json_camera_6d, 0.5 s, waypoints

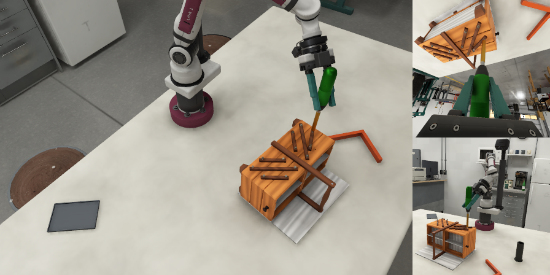R 316 -90 857, 23 96 16, 96 -26 13, 32. Camera 921, -6 -63 -78
{"arm": {"position": [0.316, -0.090, 0.857], "rotation": [-0.166, -0.121, 0.979, 0.958, -0.256, 0.131], "gripper": 0.032}}

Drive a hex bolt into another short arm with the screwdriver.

{"arm": {"position": [0.316, -0.088, 0.860], "rotation": [-0.166, -0.120, 0.979, 0.958, -0.256, 0.131], "gripper": 0.001}}
